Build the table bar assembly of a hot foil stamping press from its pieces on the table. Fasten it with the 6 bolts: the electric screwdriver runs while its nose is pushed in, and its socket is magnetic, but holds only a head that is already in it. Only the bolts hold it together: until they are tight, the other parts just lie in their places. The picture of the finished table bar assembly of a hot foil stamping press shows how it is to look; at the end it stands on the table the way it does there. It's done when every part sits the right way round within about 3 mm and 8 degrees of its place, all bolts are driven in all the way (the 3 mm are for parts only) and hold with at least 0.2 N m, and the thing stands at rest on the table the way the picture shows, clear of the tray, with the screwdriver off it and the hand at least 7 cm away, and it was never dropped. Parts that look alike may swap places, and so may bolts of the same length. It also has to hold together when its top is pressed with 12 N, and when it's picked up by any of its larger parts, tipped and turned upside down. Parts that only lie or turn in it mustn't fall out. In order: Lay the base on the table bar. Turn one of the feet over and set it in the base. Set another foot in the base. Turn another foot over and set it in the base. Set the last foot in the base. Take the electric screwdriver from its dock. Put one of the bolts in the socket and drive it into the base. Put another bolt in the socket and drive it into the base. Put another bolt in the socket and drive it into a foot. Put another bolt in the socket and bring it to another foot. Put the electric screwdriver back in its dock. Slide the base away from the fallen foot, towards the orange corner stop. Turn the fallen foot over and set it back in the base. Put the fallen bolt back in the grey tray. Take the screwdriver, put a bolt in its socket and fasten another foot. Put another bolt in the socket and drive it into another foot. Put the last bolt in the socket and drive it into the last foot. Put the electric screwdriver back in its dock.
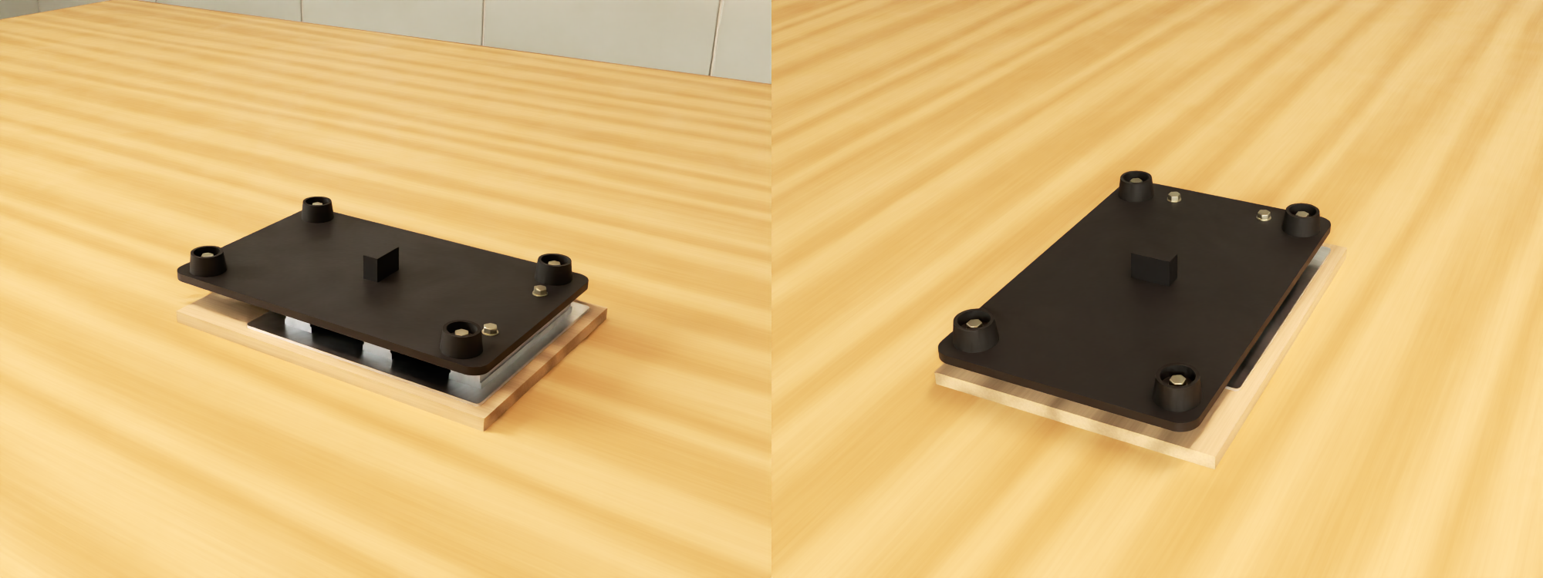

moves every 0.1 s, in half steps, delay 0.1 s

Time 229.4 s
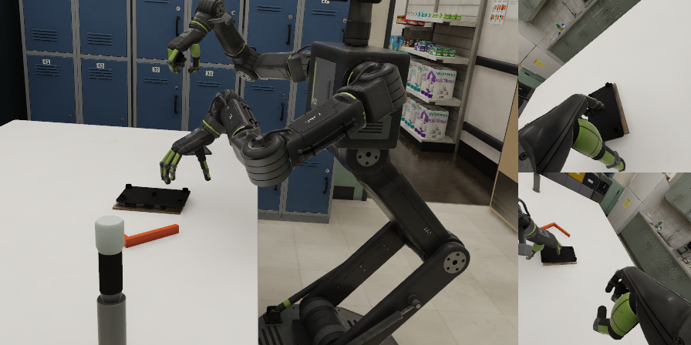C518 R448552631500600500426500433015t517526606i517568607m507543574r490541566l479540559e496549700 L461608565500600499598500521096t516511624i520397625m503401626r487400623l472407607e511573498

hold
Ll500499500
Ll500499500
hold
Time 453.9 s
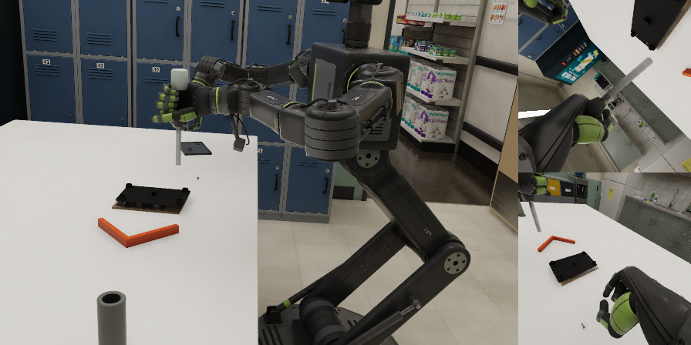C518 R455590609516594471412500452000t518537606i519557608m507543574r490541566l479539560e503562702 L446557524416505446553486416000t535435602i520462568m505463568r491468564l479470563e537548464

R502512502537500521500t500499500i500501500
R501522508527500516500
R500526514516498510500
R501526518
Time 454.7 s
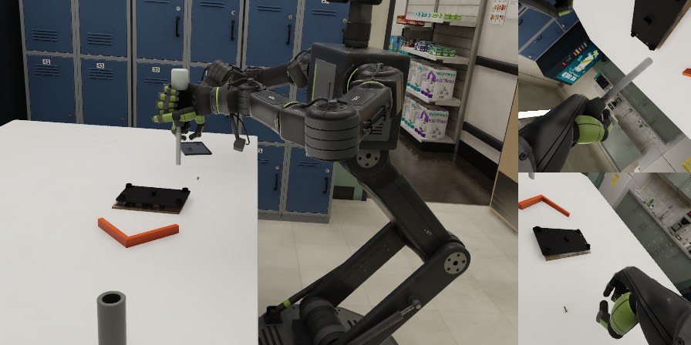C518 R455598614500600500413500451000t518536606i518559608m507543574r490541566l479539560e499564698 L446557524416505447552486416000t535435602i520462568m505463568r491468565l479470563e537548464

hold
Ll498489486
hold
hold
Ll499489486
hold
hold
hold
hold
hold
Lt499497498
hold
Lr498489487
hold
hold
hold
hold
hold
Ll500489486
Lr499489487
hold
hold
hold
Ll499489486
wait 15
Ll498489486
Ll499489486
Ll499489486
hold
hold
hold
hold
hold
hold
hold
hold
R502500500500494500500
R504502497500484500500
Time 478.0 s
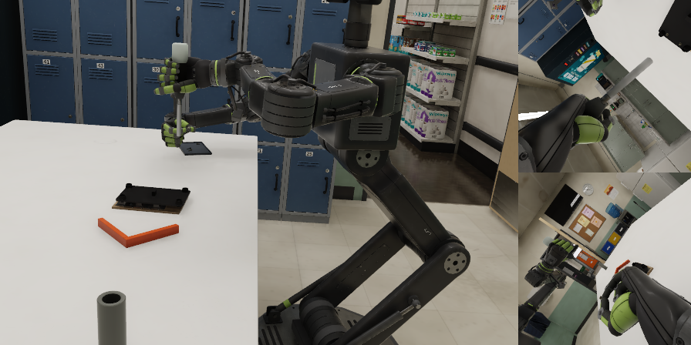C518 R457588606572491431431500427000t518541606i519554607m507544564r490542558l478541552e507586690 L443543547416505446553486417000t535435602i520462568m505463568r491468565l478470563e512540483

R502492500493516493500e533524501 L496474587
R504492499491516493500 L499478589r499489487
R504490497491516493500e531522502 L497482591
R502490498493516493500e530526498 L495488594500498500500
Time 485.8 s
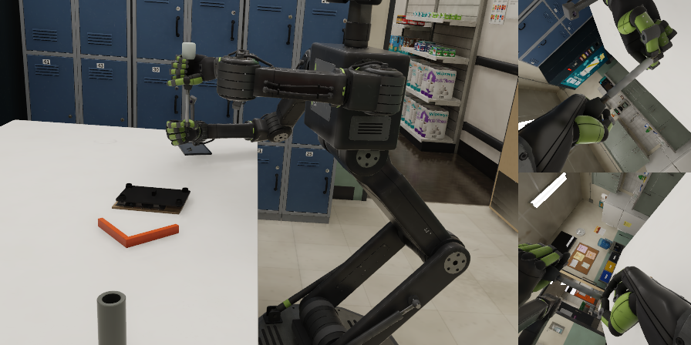C518 R456583605547471416413500451000t517541606i519554608m507544564r490542558l478541552e524599687 L441549598418504444555486418000t535435602i520462568m505463568r491468565l479470563e493537530

L501498494
hold
hold
Ri501497498 L502496498
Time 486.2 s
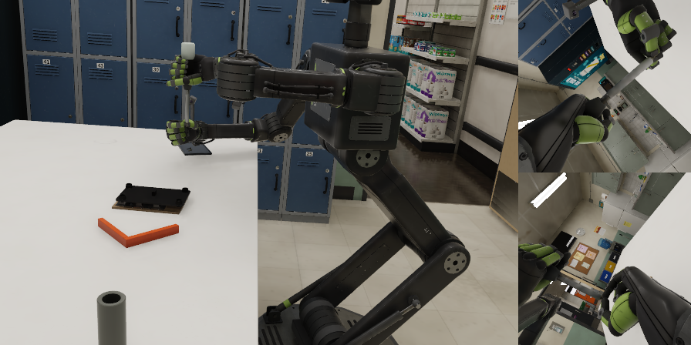C518 R456583605547471416413500451000t517541606i519554608m507544564r490542558l478541552e524599687 L441549597418505444555487418000t535435602i520462568m505463568r491468565l479470563e493538530

hold
hold
Lt498496498
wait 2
Ll498489486
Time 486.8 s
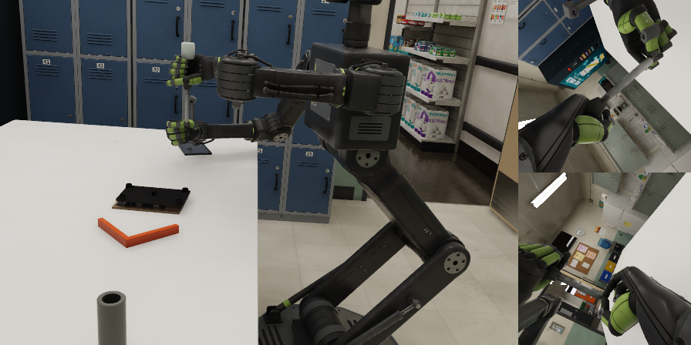C518 R456583605547471416413500451000t517541606i519554607m507544564r490542558l478541552e524599687 L441549597418505443556487418000t535435602i520462568m505463568r491468565l478470563e493537530

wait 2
Rt501506497i501493497m500500501l500500501 Ll499489486
Rt502511493i502489493
Rt503515490i503485490l501500500
Rm500501499r499500499l500500499
Rt503516490m500501498 Lt499496497
Rr500501499l500501499
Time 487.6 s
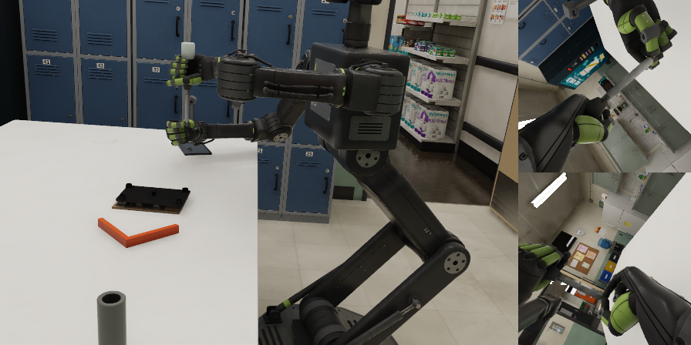C518 R456583605547471416413500451000t517541606i519553608m507544565r490542557l479541552e524599687 L441549597418505444556487418000t535435602i520462568m505463568r491468565l478470563e493537530

Rt503516489r500501499
L502498498i502493486
L502500500l500489486
L504502499
L504504499
L504504499498500502500
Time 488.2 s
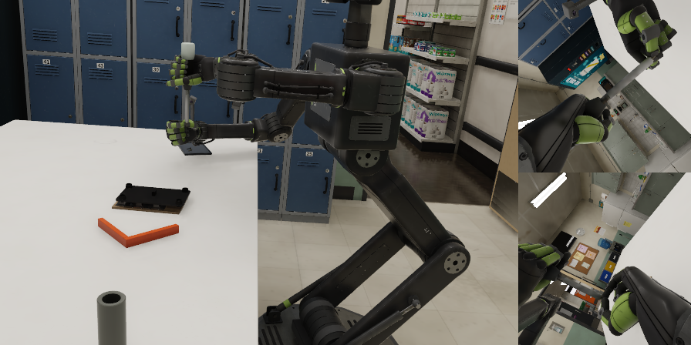C518 R456584605547471416413500451000t517541606i519554608m507545563r490543556l478542551e524599687 L441549597418505443555487418000t535435602i520462568m505463568r491468565l479470563e493538530

L504504499
L504506499i501493487
Ll499489486
hold
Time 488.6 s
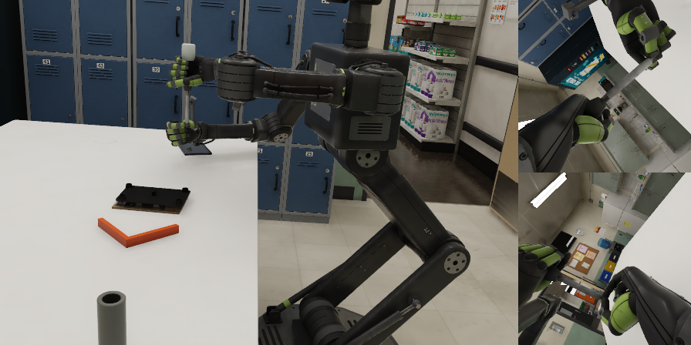C518 R456584605547471416413500451000t517541606i519554608m507545563r490543556l478542551e524599687 L441550597418505443556486418000t535435602i520462568m505463568r491468565l479470563e493538530

L502500498
L502496498500500500500
L502494500
L502494500e500490502
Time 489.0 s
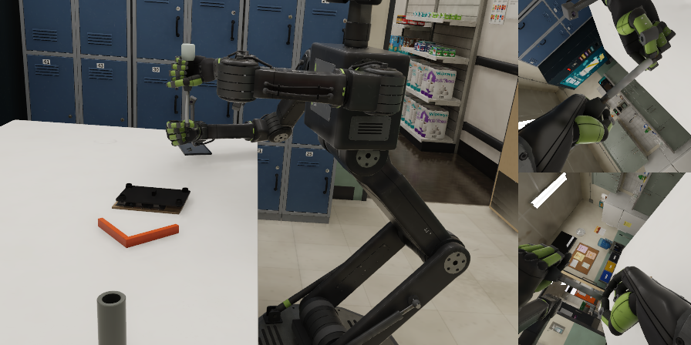C518 R456584605547471416413500451000t517542606i519554608m507545563r490543556l478542551e524599687 L441550597418505443556486418000t535435602i520462568m505463568r491468565l479470563e493538530

hold
L504496499
L504496499502500500500
hold
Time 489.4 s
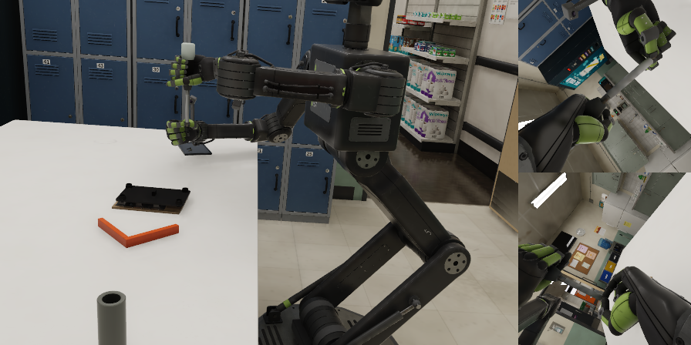C518 R456583605547471416413500451000t517542606i519554608m507545563r490543556l478542551e524600688 L441549597418505443555486418000t535435602i520462568m505463568r491468565l479470563e493537530

Lm500494488
Rt503512492i503488492m500500499r500500499l500500499
Rt502509494i502491494
Rt502507496i502493496
Rt501505497i501494497
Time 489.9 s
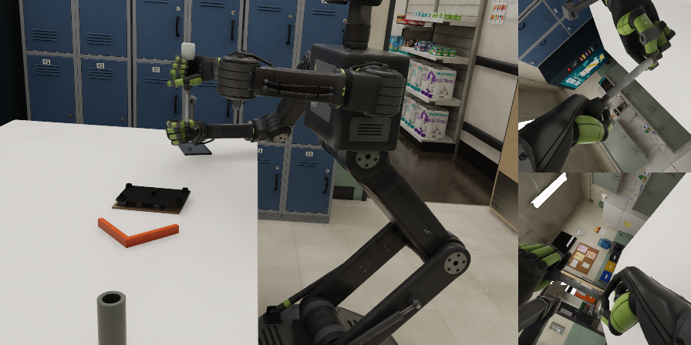C518 R456583605547471416413500451000t517541606i519553608m507545562r490543556l478542551e524600688 L441549597418505444555486418000t535435602i520462568m505463568r491468565l479470563e493537530

Rt501504497i500495497
Ri500496498
R504500497t501503498i501497498m500500501r500500501l501500501
R504506497m500500502l501499501e507506489
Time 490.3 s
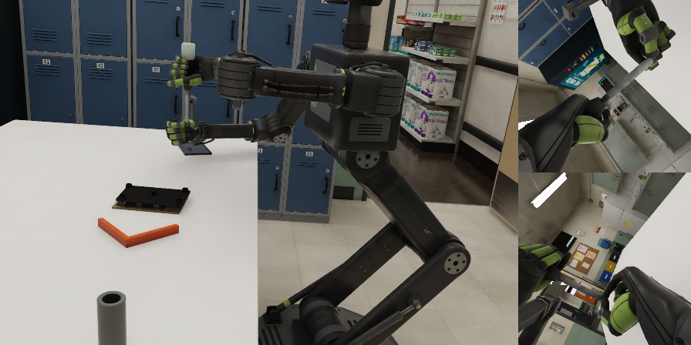C518 R456583605547471416413500451000t518541606i519553608m507545562r490543555l478542551e524600688 L441549598418505444555486418000t535435602i520462568m505463568r491468565l479470563e493537530

R504512497i500498499m500499502r500499502l501499502 L502496498
R504516497m500499502r500499502e508512483
R502518498t500502499m500499502
R502512498r500500501l500499501
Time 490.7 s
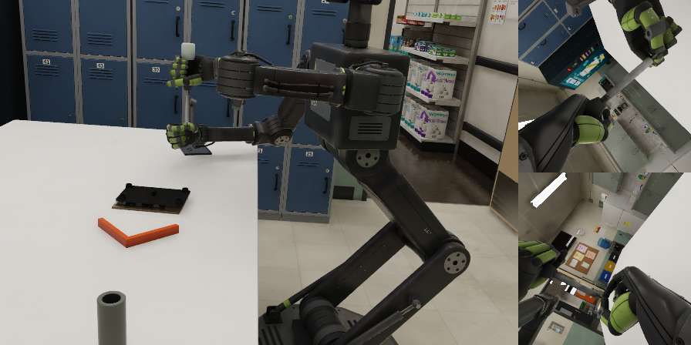C518 R456587605547471416413500451000t518542606i519553607m507544565r490542558l479541553e525602684 L441549597418505444555487418000t535435602i520462568m505463568r491468565l479470563e493536530

R502508500m500500502r500500501l500499501
Rr500500501
R502494498r500500501l500500501
hold
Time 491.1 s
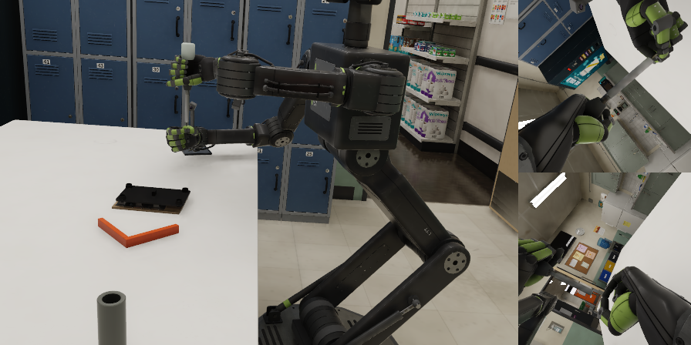C518 R456588605547471416413500451000t518541606i519553607m507544567r490542559l478540554e526602684 L441549597418505444555487418000t535435602i520462568m505463568r491468565l479470563e493537530

hold
Rm500500501
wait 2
R502500500
R502502500r500499501
R502500500
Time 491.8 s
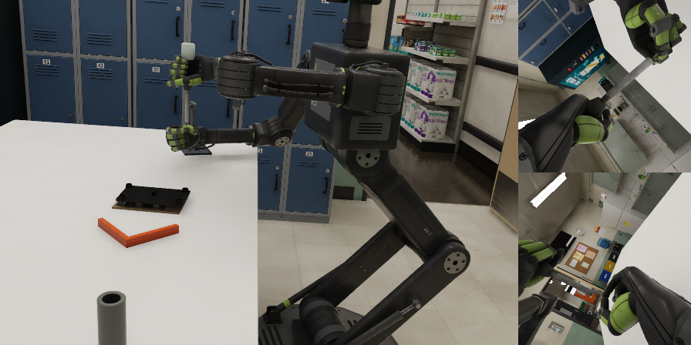C518 R456588605547471416413500451000t518541606i519553607m507544568r490542560l478540554e525602684 L441549597418505444555487418000t535435602i520462568m505463568r491468565l479470563e493537530

Lt499497497
Lm500494489
Ll498489486
hold
hold
Ll499489486
hold
Lt499497499i501492487
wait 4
Ll500489486
hold
hold
hold
Rl501500501
R501498506507500505500t501508496i502493496 L498500486
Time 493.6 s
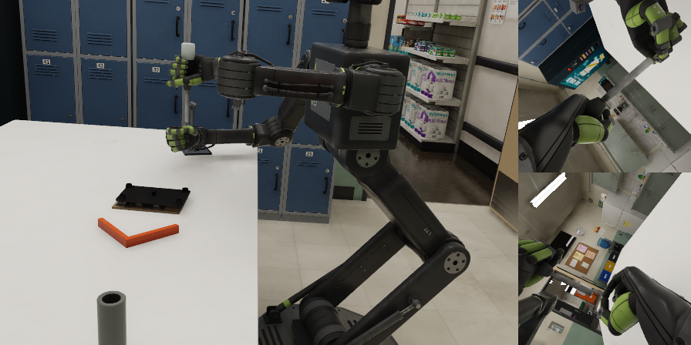C518 R456588605547471416413500451000t518541606i519553607m507544568r490541560l478540554e525602684 L441549597418505444555487418000t535435602i520462568m505463568r491468565l479470563e493537530

R498500514516500510500t502514491i503487491r500501499l501500500 L490502471l499489486
R497498525524500515500t502515490i503485490m500500498r500501498l500501498 L482506456502496500500
R497498533533500518500t503519486i503482486m500500497r500501497 L478508445
R496496541540500523500t502516489i503485489l500500498 L474512433500496498500m501494489
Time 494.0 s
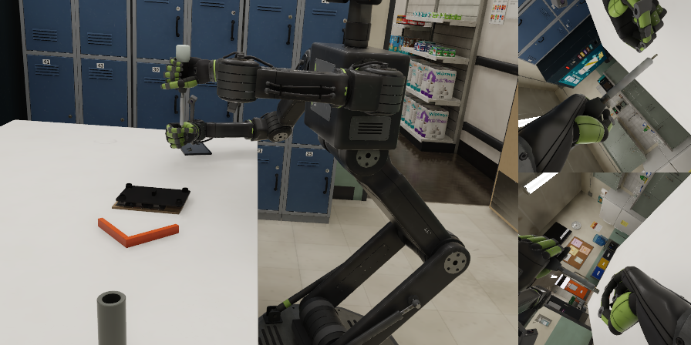C518 R455589609548487413413500451000t518543605i519552607m507544567r490542559l479541554e524599688 L438551591419505442557487419000t535435602i520462568m505463568r491468565l479470563e494537525

R496496543542500524500t503519487i504482487m500500498l500500499 L471512425500494498500i501492488
R498496543542496526500t503516489i504485489m499500500 L468516420502494500500e516504441
R496500541542488526500t501507495i501493495m499500504r500499502l501499503 L464520416502496500500
R495502537538478525500t500497500i500503500m500500508r500498507l500499503 L462524415500496500500
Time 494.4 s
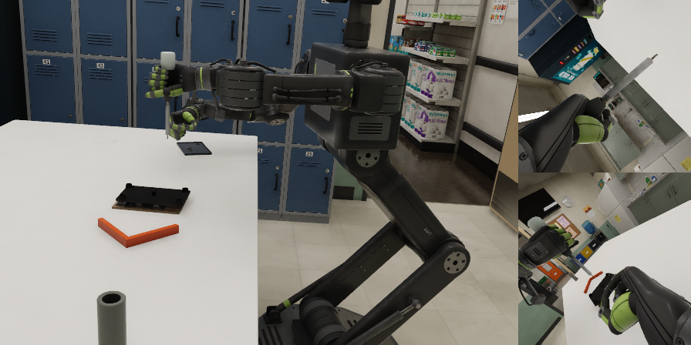C518 R454591620550528418415500448000t518543605i519552607m506544566r490542558l479541553e520584700 L429555572421505439560487421000t535435602i520462568m506463568r491468565l479470563e497540509

R497502533534472523500t500496501i499503501m500500507l500499506 L460528415502494498500
R496502531530468524500t500495501i499504501m500500505 L462530419502494498500
R498500529528466526500t500496501i499503500r500500502l500499503 L465532422502494500500e519514461
R498500529528464528500r500500502e458474490 L467536424500494500500m500494488
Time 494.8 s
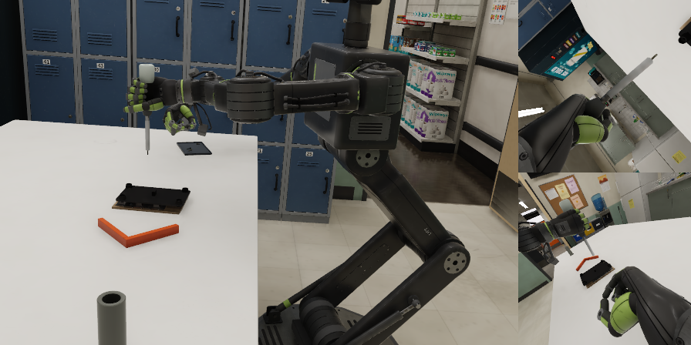C518 R453593628558552437427499432000t518539606i519555608m506544573r490540564l479540559e514579700 L421562556423505436563487424000t535435602i520462568m506463568r491468564l479470563e501543500

R498502529527464531500m500500501 L469536424i501493487
R496500529523466533500 L472532429502496500500
R500508528521466533500t500499500i500501500 L477542437502496498500
R498502531519466536500 L483534454502496500500
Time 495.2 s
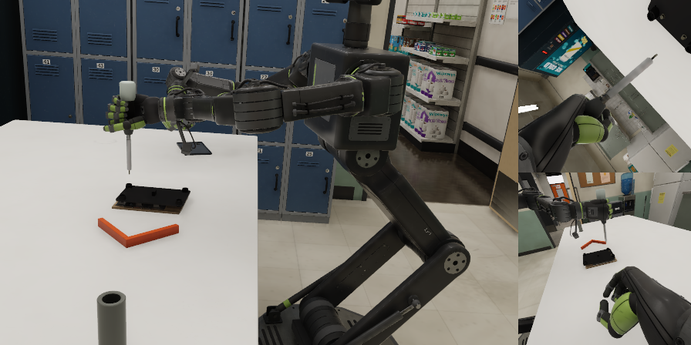C518 R452595635556575465447499415000t517537606i518557608m506544574r490540566l478539559e506574698 L413571540426505433566487426000t535435602i520462568m506463568r491468564l479470563e505546493

R500506528517466536500 L490532471
R502508528513466536500 L496528484
R504508530511466537500t500499500i500501500 L503524493
R504508530509466537500 L506514497
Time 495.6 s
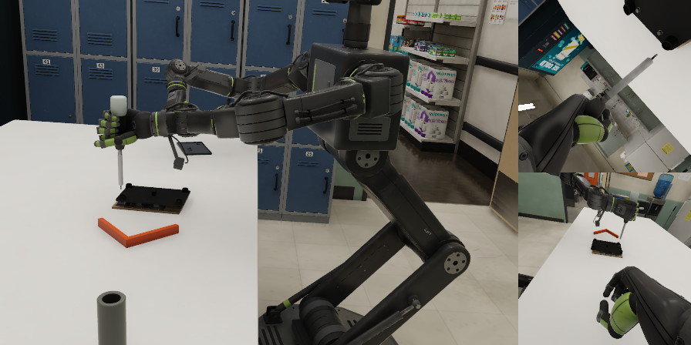C518 R451598643539591488472499404000t517536606i519558608m506544574r490540566l478539559e504571699 L411578535427505432567487427000t535435602i520462568m506463568r491468564l479470563e507551492

R504510530507466537500
R501514534504462528500 Lm499494489
R500518540500454514500 L502496500
R496520543499450504500
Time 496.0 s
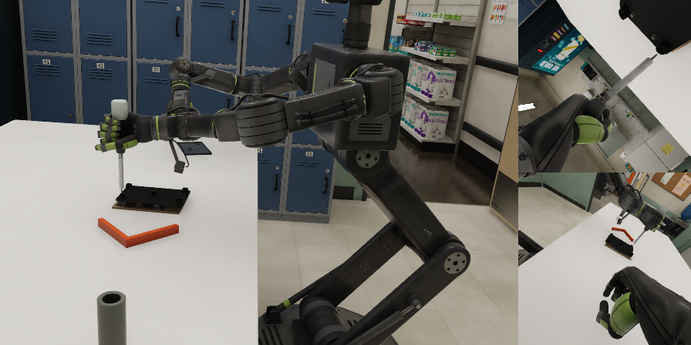C518 R450602653517599500505500400000t517536606i519558608m506544574r490540566l478539559e505570701 L411580535427505432567487427000t535435602i520462568m505463568r491468564l479470563e507552491

R494520545500448500500e466492477
R495524547502448500500e465480479
R495526547500448500500e467474480 Lm500494489
R497526549500448502500e469472482
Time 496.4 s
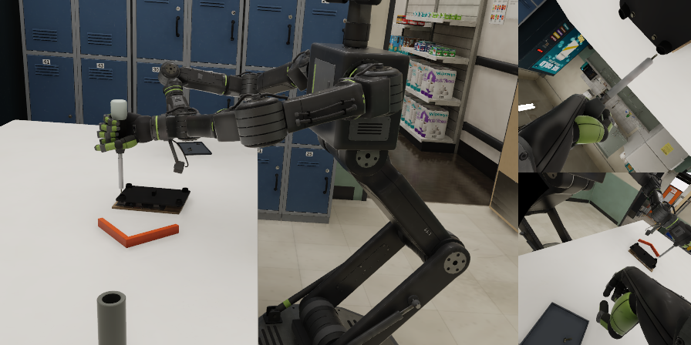C518 R449607662516599506538499408000t517536606i519558608m506544574r490540566l478539559e500568697 L411580535427505432567487427000t535435602i520462568m505463568r491468564l479470563e507552492

R499524549502448502500e471474484 Li502493487
R498520543502454502500e474478486
R497516537500460500500e478482487
R498512531500468500500 Lt499496497m501494489
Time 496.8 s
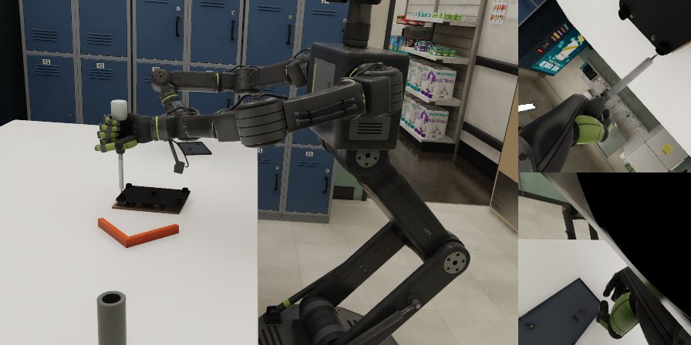C518 R448613673512599511569500427000t517536606i519558608m506544574r490540566l478539559e495563694 L411580535427505432567487427000t535435602i520462568m505463568r491468564l479470563e507552492

R501508520500476500500e488486490 Li501493487
R501504510500486502500
hold
R504498499502498500500
